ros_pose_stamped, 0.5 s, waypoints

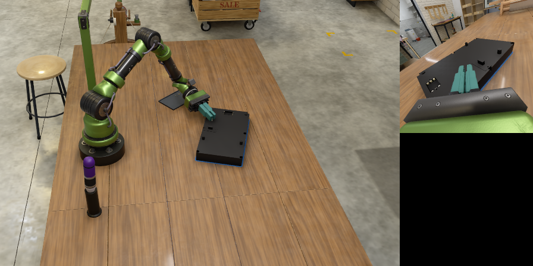R 435 107 821, 49 -84 -24, -86 -50 -3, 6. Camera 143 -1389 1902, 13 78 -61, 99 -14 3
pose: {position: {x: 0.4351, y: 0.1068, z: 0.8210}, orientation: {x: 0.677, y: -0.402, z: 0.541, w: 0.297}}
gripper: {position: 0.0061}

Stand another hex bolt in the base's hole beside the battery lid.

pose: {position: {x: 0.4352, y: 0.1071, z: 0.8193}, orientation: {x: 0.677, y: -0.402, z: 0.540, w: 0.296}}
gripper: {position: 0.0201}
